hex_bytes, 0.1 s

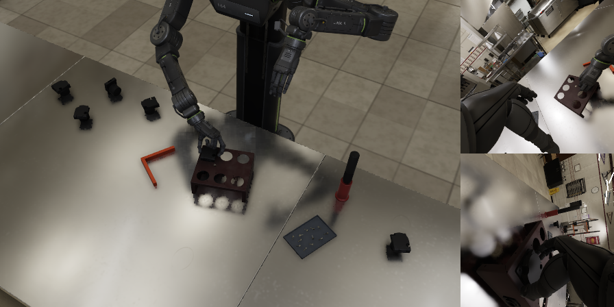R -76 1235 1054, -8 87 -50, 98 -3 -21, 57, tips 12 5 105, 20 74 105, 6 74 106, -8 34 55, -18 33 50. L 151 951 1092, 0 100 1, 50 -1 87, 81, tips 13 10 103, 18 -89 104, 3 -90 105, -11 -90 102, -24 -88 86. Base. Camera 1326, 0 76 65, 100 0 0

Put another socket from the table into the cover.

7FF8017FA8008008004DE800800800800800800800800800800800800800800800800800800800800800000800800800800800800800800800800800800800800800800800800
